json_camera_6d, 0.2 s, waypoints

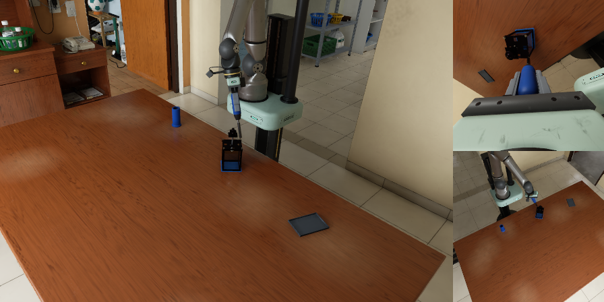R 41 -173 1442, 14 95 29, -2 -29 96, 31. Base. Camera 848, 4 -85 -53
{"arm": {"position": [0.041, -0.173, 1.442], "rotation": [-0.989, 0.143, 0.020, -0.023, -0.291, 0.957], "gripper": 0.031}, "base": [0.000, 0.000, 0.000]}

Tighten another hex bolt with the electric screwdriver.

{"arm": {"position": [0.031, -0.174, 1.450], "rotation": [-0.984, 0.178, 0.030, -0.014, -0.238, 0.971], "gripper": 0.021}, "base": [0.000, 0.000, 0.000]}
